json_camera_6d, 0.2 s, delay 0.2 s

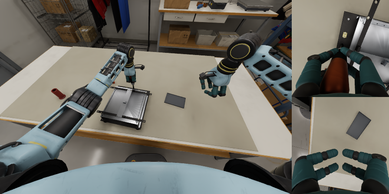R 302 -28 483, 0 57 82, -17 -81 56, 8, tips 19 -12 109, 19 12 109, -19 12 109, -19 -12 109. L -96 -118 676, 2 51 86, 0 86 -51, 2, tips 22 7 127, 19 -11 129, -19 0 128, -19 9 131. Base. Head 0 55. Camera 631, 0 -57 -82
{"right": {"position": [0.302, -0.028, 0.483], "rotation": [-0.986, 0.138, -0.099, -0.169, -0.810, 0.561], "gripper": 0.008, "thumb": [0.019, -0.012, 0.109], "index": [0.019, 0.012, 0.109], "middle": [-0.019, 0.012, 0.109], "ring": [-0.019, -0.012, 0.109]}, "left": {"position": [-0.096, -0.118, 0.676], "rotation": [1.000, -0.009, -0.012, 0.002, 0.863, -0.506], "gripper": 0.002, "thumb": [0.022, 0.007, 0.127], "index": [0.019, -0.011, 0.129], "middle": [-0.019, 0.000, 0.128], "ring": [-0.019, 0.009, 0.131]}, "base": [0.000, 0.000, 0.000], "head": [-0.001, 0.961]}

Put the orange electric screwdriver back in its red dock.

{"right": {"position": [0.302, -0.028, 0.483], "rotation": [-0.986, 0.138, -0.099, -0.169, -0.810, 0.561], "gripper": 0.007, "thumb": [0.019, -0.012, 0.110], "index": [0.019, 0.012, 0.110], "middle": [-0.019, 0.012, 0.109], "ring": [-0.019, -0.012, 0.109]}, "left": {"position": [-0.095, -0.125, 0.667], "rotation": [1.000, -0.011, -0.014, 0.002, 0.860, -0.510], "gripper": 0.000, "thumb": [0.019, -0.005, 0.120], "index": [0.019, 0.016, 0.113], "middle": [-0.019, 0.024, 0.110], "ring": [-0.019, -0.024, 0.109]}, "base": [0.000, 0.000, 0.000], "head": [-0.001, 0.961]}
